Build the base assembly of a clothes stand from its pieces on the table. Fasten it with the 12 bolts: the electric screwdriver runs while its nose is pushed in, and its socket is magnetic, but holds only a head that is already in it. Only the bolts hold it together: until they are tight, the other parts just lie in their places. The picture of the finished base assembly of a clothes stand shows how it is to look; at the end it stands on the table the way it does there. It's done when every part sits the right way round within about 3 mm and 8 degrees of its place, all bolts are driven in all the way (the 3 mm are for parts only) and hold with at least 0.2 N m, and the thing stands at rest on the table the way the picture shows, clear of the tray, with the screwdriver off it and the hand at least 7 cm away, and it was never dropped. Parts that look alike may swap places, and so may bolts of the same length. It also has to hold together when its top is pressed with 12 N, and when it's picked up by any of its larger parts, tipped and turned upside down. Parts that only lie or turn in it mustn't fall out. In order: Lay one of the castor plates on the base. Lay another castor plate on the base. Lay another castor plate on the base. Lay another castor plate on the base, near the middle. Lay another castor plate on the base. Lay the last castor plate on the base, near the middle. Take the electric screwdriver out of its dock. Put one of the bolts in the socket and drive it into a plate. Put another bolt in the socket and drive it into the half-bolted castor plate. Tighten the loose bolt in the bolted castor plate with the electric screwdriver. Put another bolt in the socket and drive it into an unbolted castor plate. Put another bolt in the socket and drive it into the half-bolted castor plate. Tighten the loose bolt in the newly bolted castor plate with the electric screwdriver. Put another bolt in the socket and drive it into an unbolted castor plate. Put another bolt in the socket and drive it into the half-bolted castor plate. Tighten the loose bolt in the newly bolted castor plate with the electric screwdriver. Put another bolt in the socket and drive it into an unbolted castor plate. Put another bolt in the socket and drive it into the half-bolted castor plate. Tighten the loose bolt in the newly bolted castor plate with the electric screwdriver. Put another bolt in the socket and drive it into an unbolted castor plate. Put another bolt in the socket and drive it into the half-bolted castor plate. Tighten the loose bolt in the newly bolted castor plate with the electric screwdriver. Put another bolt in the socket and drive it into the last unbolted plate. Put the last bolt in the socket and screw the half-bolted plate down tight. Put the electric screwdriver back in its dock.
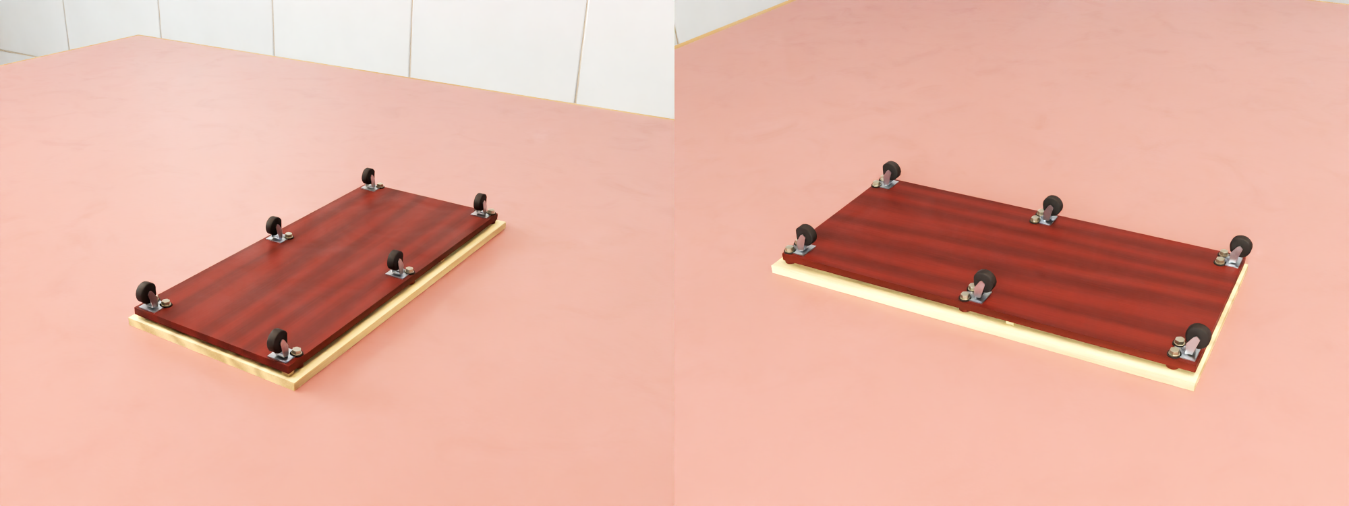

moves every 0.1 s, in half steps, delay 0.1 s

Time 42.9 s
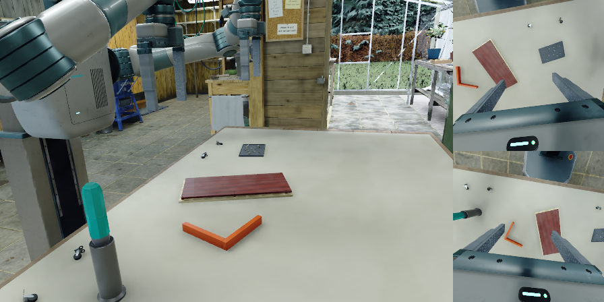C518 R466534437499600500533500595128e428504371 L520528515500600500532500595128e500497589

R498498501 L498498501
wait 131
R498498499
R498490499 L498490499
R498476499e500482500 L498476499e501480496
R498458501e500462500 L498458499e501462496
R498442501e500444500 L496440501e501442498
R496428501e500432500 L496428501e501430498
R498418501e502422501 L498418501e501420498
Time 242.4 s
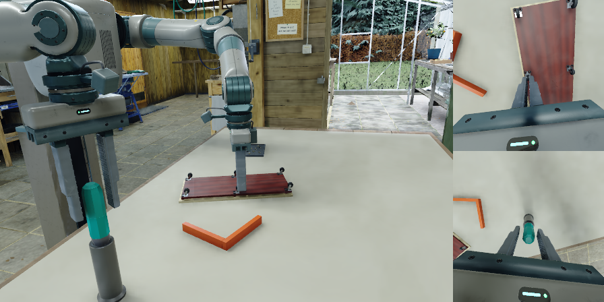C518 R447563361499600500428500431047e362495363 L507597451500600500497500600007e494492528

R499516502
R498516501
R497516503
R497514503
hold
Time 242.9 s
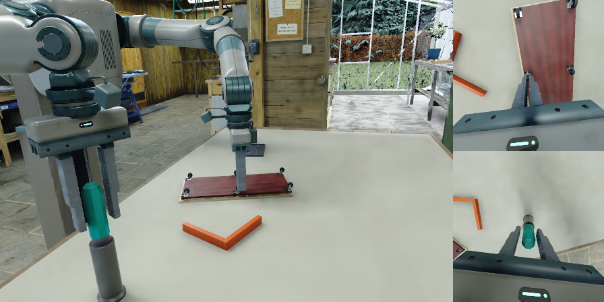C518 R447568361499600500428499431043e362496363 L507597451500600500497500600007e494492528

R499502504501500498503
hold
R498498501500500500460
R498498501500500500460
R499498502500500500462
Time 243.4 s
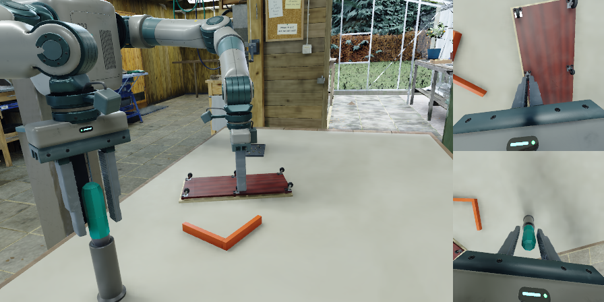C518 R447569361500600500428500431028e362496363 L507597451500600500497500600007e494492528

hold
hold
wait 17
L499498504500500500514
L497498503500500500507
hold
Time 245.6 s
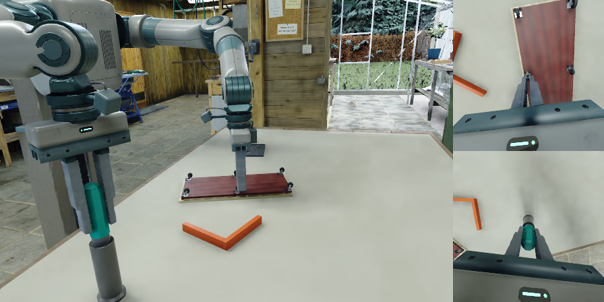C518 R447569361500600500428500431028e362496363 L507597451500600500497500600013e494492528

hold
L499494502500500500512
L500488500
L500480500500500500512
L500476500
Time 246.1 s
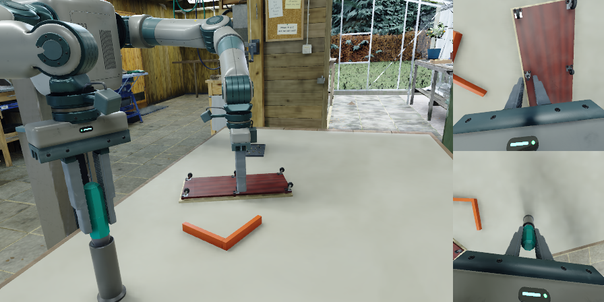C518 R447569361500600500428500431028e362496363 L507595451500600500497500600038e494492528

L498478501
hold
hold
hold
hold
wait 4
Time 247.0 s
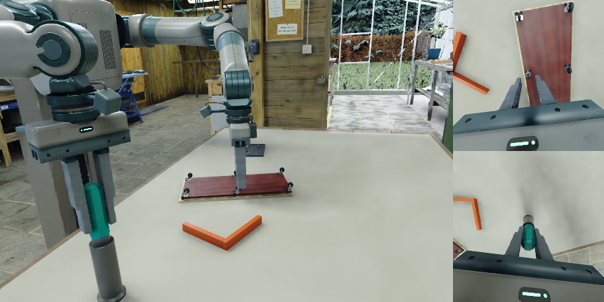C518 R447569361500600500428500431028e362496363 L507593451500600500497500600038e494490528

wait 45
R499486504 L501486504
R501468504 L502468507500498500500
R501442504 L504454528498496499500
R499422502 L508450559498490499500
R498410501 L512458593500486500500
R499408502 L515470619499482502500
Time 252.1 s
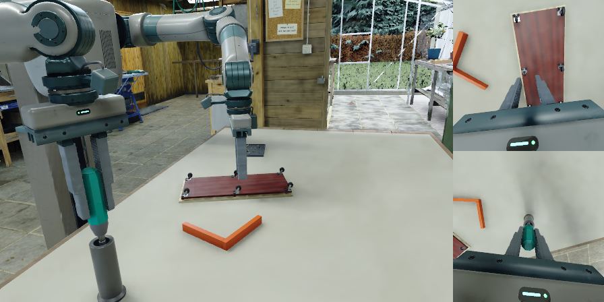C518 R447561361500600500428500431028e362495363 L508587456501600499494501600038e497485532

R499408502 L521480633499480502500
R501408504 L527486641499478502505e540462618
R499408504 L531488644502478501500
R498408506 L529486644502478501500
R500416506500490500500 L524488645502478501497
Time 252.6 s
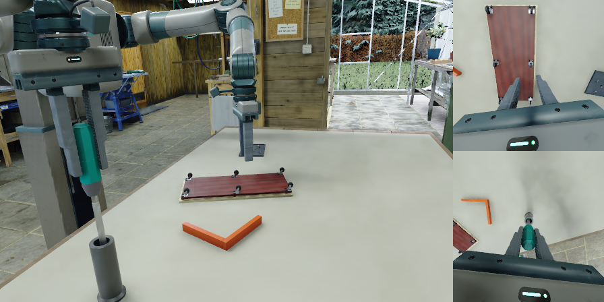C518 R447542361500600500428500430028e363490362 L514583484501600499479501598043e507474559

R504428509500478500500 L521486642499478502500
R513448518500452500500 L522488644499478502500e510476622
R525468530500424500500e539494501 L524488645499478502500
R535484537500402500500 L524488645502478501500e498484627
R540492541498388499500 L524488645502478501500e493508638
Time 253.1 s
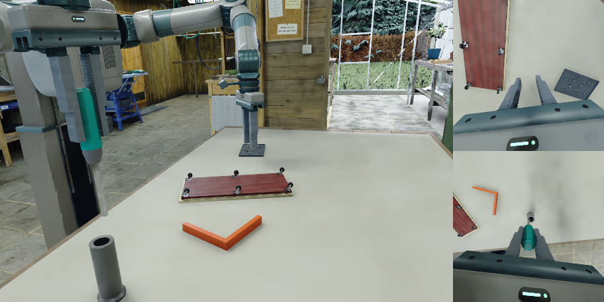C518 R450533365500600500456500410028e368488362 L518581512500600499464501593040e509469585

R541494543498384499500e551502504 L523488642502478501504
R541496545500382500500 L524488638502478501500e483510630
R541496545500382500500 L522488638500478500500
R537500544500382500500 L519494643500478500500e466528638
R538496542500386500500e548502506 L518496639500480500500
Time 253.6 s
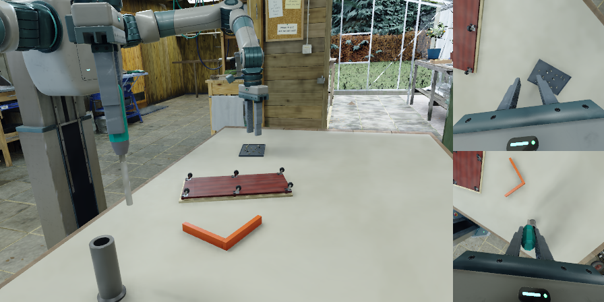C518 R459533373500600500534500406028e378489363 L523579539500600499451501587044e505470612

R534494539500396500500 L517498626500482500500
R530492534500414500500 L514504596502486501503
R522494525500434500500 L506516558
R512498516500458500500 L500520527502496501495
R506498508
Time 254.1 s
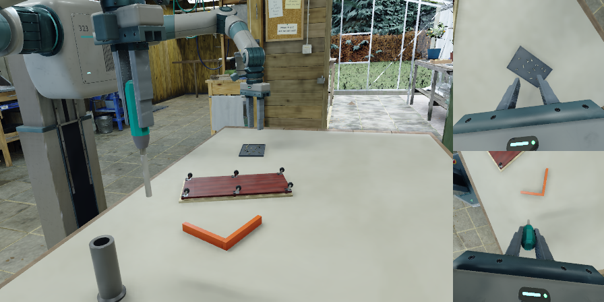C518 R464532378500600500577500437028e383489364 L526580556500600499443501582044e499474627

R501496504501490498500
hold
hold
R498496501500500500500
hold
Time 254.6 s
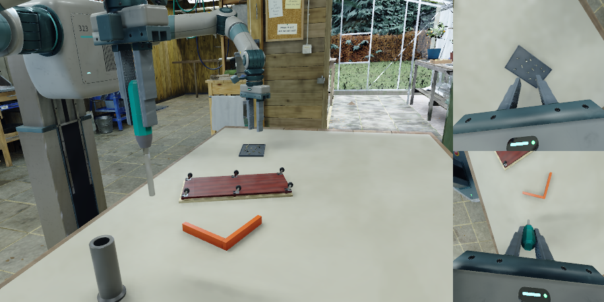C518 R465532379501600500582500442028e384489364 L526582557500600500443500582042e499475628

hold
hold
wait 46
L497500503500496500500
L495504509501484498500
L494510515502468499500
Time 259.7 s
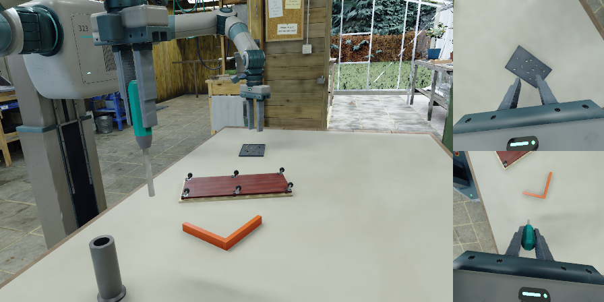C518 R465533379500600500582500442028e384489364 L526582557500600500441500581042e499475628

L489518524503446497500e496526513
L485526529506430495500
L483532530506422495500
L483538528506430495500
L491542518503450497500
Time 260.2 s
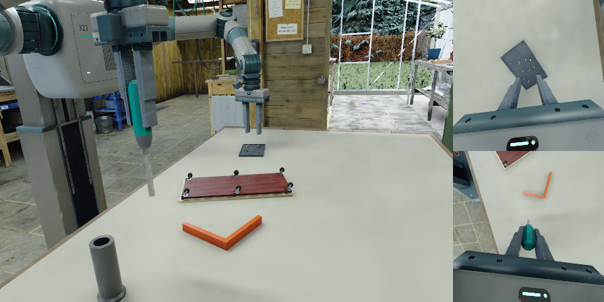C518 R465533379500600500582500442028e384489364 L523587561502600503415499553042e499478630

L495544511
L497538503501488498500
L498530501
L498524501
L498518501
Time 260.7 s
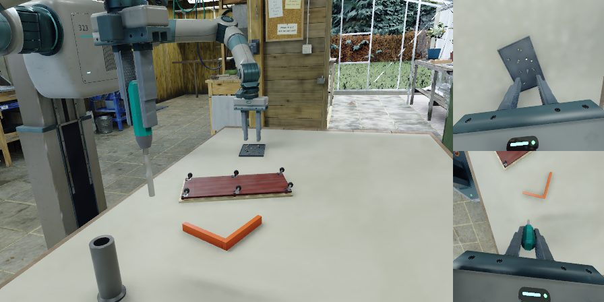C518 R465533379500600500582500442028e384489364 L523595563502600505408500538042e499484629

L498512501
hold
hold
hold
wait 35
L499500502500500500473
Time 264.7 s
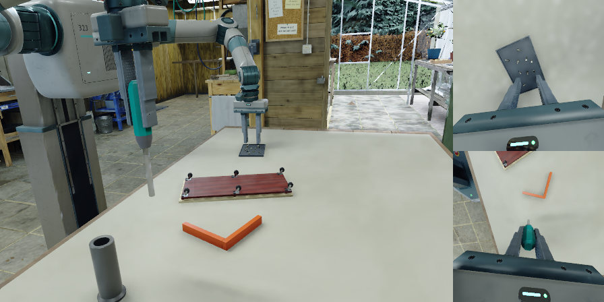C518 R465533379500600500582500442028e384489364 L523596563502600505408500538042e499485629

L498502501
L498506499500502500500
L498510499500502500493
L498512499
L498512499500502500500
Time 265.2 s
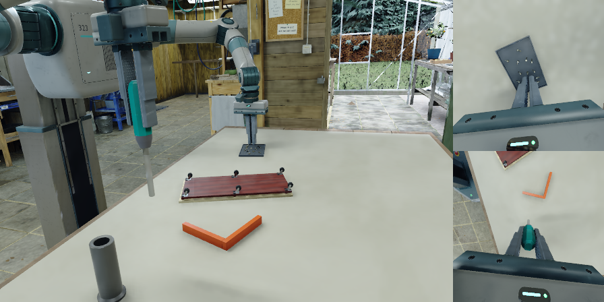C518 R465533379500600500582500442028e384489364 L523598562502600505408500539006e500486628

L498512501
L498512501
L499512502
L499510502
L500508500
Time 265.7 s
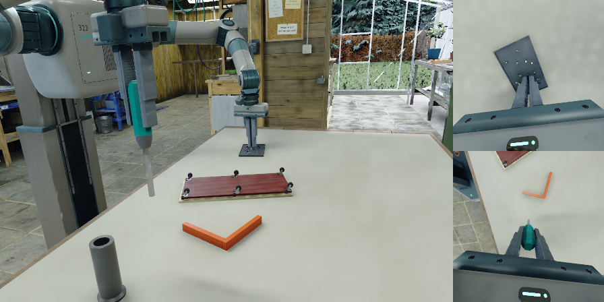C518 R465533379500600500582500442028e384489364 L523600562502600505408500540006e500487628

L500506500
L499506502
L498504501
L498504501
L498504501
